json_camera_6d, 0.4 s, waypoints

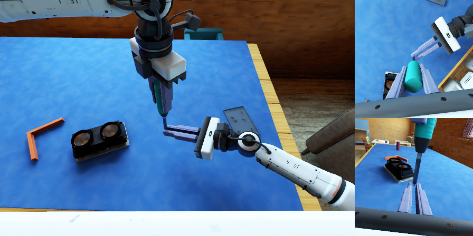R -32 43 593, -90 -12 41, 34 -78 53, 9. L -41 -42 470, 0 56 83, 65 63 -42, 33. Base. Head 0 56. Camera 605, 0 -56 -83
{"right": {"position": [-0.032, 0.043, 0.593], "rotation": [-0.254, -0.617, -0.744, 0.345, -0.777, 0.527], "gripper": 0.009}, "left": {"position": [-0.041, -0.042, 0.470], "rotation": [0.757, -0.541, 0.366, 0.653, 0.627, -0.424], "gripper": 0.033}, "base": [0.000, 0.000, 0.000], "head": [-0.002, 0.977]}

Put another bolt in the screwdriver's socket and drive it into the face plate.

{"right": {"position": [-0.026, 0.044, 0.591], "rotation": [-0.252, -0.618, -0.745, 0.346, -0.777, 0.527], "gripper": 0.010}, "left": {"position": [-0.041, -0.051, 0.457], "rotation": [0.753, -0.543, 0.371, 0.658, 0.624, -0.422], "gripper": 0.000}, "base": [0.000, 0.000, 0.001], "head": [-0.002, 0.976]}
